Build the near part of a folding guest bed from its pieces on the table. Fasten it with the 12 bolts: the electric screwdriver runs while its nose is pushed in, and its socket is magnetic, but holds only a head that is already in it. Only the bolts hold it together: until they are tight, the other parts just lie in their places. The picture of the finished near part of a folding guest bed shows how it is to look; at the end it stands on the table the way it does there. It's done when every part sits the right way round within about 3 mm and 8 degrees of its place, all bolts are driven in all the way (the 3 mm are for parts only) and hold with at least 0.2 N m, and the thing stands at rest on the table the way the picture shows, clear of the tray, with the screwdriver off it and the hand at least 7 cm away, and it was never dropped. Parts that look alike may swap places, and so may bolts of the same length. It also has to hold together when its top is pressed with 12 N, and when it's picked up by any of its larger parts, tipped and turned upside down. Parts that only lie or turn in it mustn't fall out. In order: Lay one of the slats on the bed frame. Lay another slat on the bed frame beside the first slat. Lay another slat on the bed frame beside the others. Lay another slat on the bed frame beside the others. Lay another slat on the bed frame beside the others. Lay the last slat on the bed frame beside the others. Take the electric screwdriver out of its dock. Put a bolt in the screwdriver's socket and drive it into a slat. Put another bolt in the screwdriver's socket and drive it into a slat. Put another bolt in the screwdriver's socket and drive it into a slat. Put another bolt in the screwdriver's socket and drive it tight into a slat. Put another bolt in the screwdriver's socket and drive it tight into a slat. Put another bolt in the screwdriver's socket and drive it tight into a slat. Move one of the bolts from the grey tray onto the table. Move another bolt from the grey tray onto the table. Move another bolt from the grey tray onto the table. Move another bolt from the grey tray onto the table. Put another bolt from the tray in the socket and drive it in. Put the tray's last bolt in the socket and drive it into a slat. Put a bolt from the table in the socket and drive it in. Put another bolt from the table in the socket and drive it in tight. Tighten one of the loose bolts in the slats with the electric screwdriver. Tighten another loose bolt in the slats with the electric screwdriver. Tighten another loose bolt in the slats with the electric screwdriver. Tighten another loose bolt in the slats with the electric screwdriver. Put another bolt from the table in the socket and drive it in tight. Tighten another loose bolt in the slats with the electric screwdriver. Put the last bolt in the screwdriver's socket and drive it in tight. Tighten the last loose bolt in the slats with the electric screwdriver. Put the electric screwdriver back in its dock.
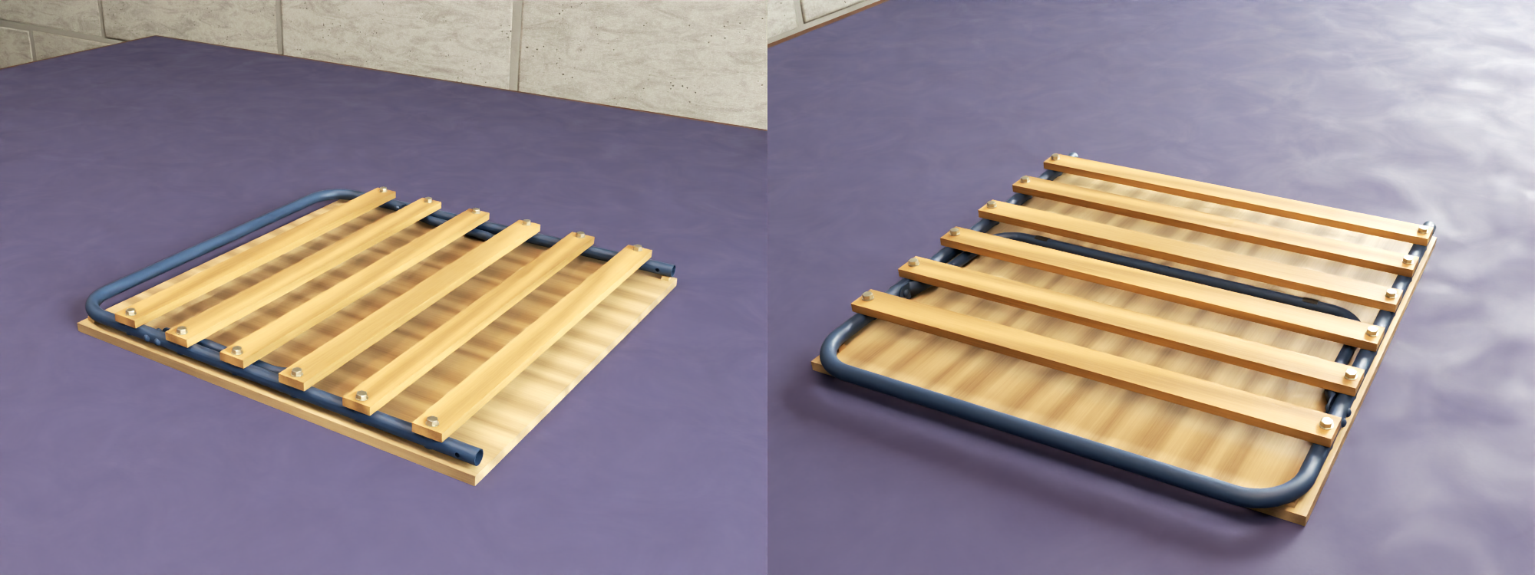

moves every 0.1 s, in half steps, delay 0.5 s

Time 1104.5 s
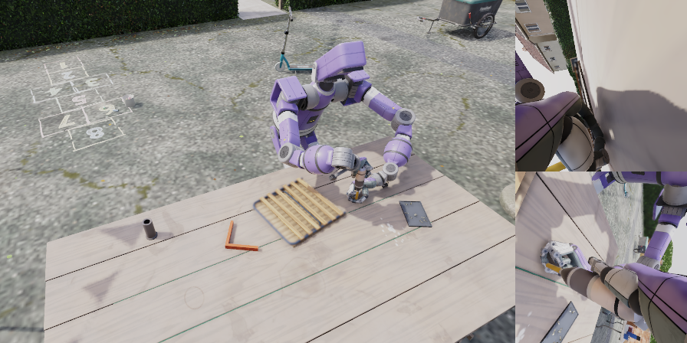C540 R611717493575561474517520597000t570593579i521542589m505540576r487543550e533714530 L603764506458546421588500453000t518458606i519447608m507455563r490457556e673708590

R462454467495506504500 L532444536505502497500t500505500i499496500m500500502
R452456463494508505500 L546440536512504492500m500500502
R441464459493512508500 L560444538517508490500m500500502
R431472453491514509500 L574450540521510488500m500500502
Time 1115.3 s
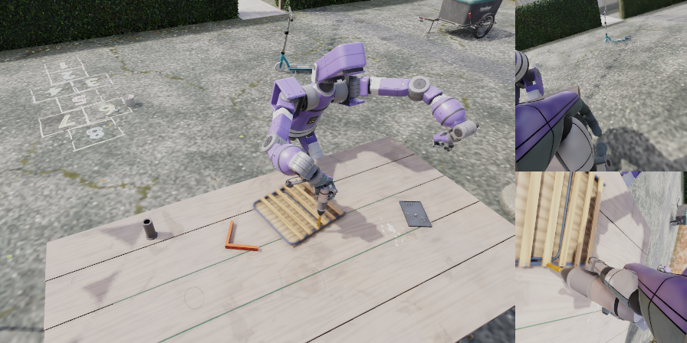C540 R567718460555564446535541584000t570593579i521542589m505540576r487543550e515702528 L731746583530595509550492414004t518467606i518439608m507456574r490460566e691678614

R500502500
hold
R500498500
hold
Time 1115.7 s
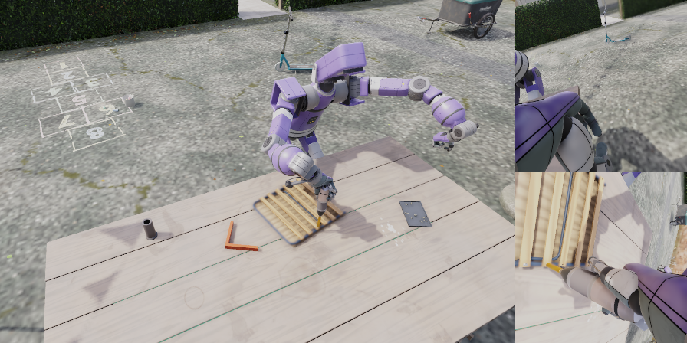C540 R567718460555563446535541584000t570593579i521542589m505540576r487543550e515702528 L731746583530595509550492414004t518467606i518439608m507456574r490460566e691678614

hold
hold
hold
hold
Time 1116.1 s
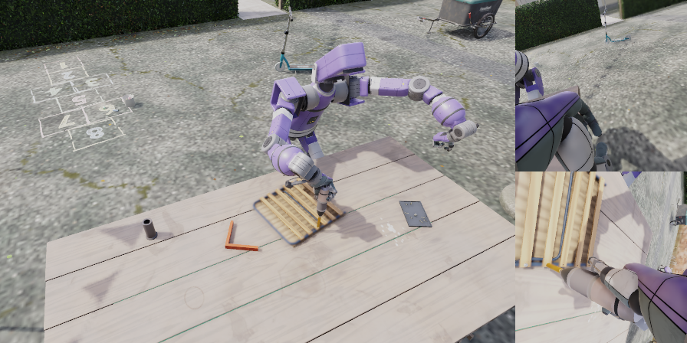C540 R567719460555564446535541584000t570593579i521542589m505540576r487543550e515702528 L731746583530595509550492414004t518467606i518439608m507456574r490460566e691678614

hold
R499498503
hold
hold
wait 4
